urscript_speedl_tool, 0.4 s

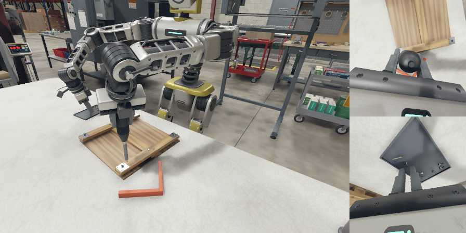R -426 451 858, 27 95 15, -49 0 87, 13. L -143 273 455, -18 90 40, 91 0 42, 36. Base. Camera 481, 2 48 88, 100 -4 0

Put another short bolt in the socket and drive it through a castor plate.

speedl(in_tool([0.000, 0.000, 0.000, 0.00, 0.00, 0.00]), a=5) # right
rq_move(226) # right
speedl(in_tool([-0.008, 0.000, 0.015, 0.00, 0.00, 0.02]), a=5) # left
rq_move(195) # left
set_base([0.000, 0.000, 0.000])
